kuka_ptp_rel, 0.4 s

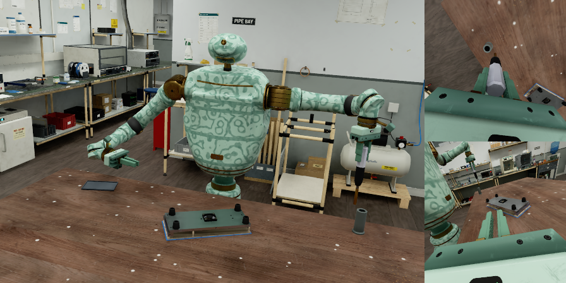R joints -4 46 4 90 164 -101 114, 365 -298 932, 15 99 -7, 99 -15 0, 10. L joints 107 106 -87 104 136 -129 -87, 285 593 1073, 1 2 -100, 75 -66 -1, 29. Torso joints 343. Base. Camera 1757 454 1515, -92 -27 -29, -30 95 5

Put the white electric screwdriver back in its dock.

R: PTP_REL {A1 -0.53, A2 0.51, A3 0.74, A4 1.32, A5 0.23, A6 0.56, A7 0.45}
L: PTP_REL {A1 2.34, A2 2.27, A3 -1.35, A4 -4.73, A5 -0.37, A6 -1.38, A7 -4.13}
L: GRIP(19.2)
SET_torso({t1 -5.9})
